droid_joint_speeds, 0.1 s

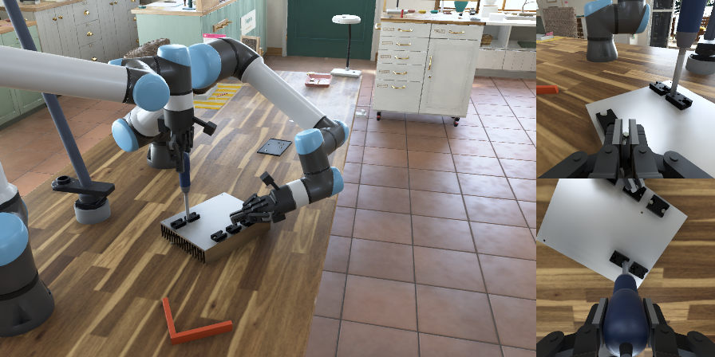R joints 39 -3 110 105 90 39, 321 -33 234, 0 -2 -100, 0 -100 2, 34. L joints 18 50 70 49 43 14, 476 -44 91, -84 -49 -23, -51 86 -1, 6. Camera 802 -1122 781, -20 87 -46, 97 22 0

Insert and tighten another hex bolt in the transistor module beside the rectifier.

[0.00, -0.02, -0.02, -0.03, 0.00, 0.00, 0.72, 0.01, -0.01, 0.03, 0.02, -0.01, 0.01, 0.96]
